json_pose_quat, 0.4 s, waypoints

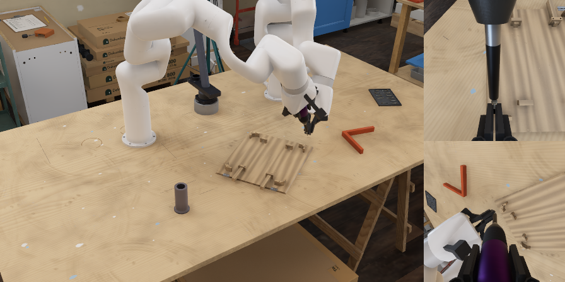R 519 31 239, -29 50 -82, -5 -86 -51, 35. L 455 140 100, 29 -49 -82, -87 -50 0, 2. Camera 1516 -924 983, -71 45 -54, 53 85 0
{"right": {"position": [0.519, 0.031, 0.239], "rotation": [0.265, -0.953, -0.017, 0.146], "gripper": 0.035}, "left": {"position": [0.455, 0.140, 0.100], "rotation": [0.149, 0.826, -0.477, 0.260], "gripper": 0.002}}

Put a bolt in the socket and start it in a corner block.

{"right": {"position": [0.519, 0.031, 0.240], "rotation": [0.266, -0.953, -0.017, 0.147], "gripper": 0.000}, "left": {"position": [0.457, 0.138, 0.105], "gripper": 0.000}}
